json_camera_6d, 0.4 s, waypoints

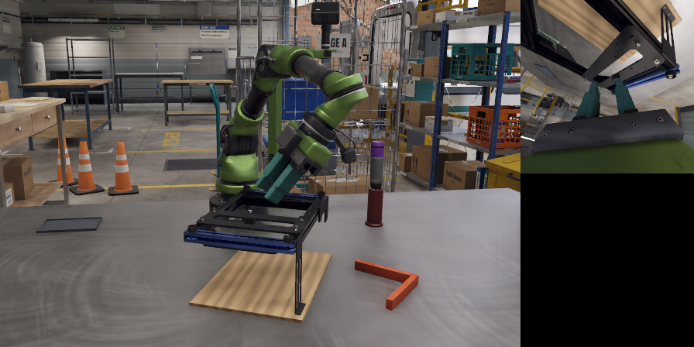R 17 28 898, -60 77 22, 40 52 -75, 30. Camera 431, 0 -97 -22
{"arm": {"position": [0.017, 0.028, 0.898], "rotation": [0.694, 0.367, 0.620, 0.398, 0.522, -0.754], "gripper": 0.030}}

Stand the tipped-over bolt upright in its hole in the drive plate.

{"arm": {"position": [0.025, 0.033, 0.900], "rotation": [0.864, 0.452, 0.221, 0.069, 0.330, -0.942], "gripper": 0.030}}
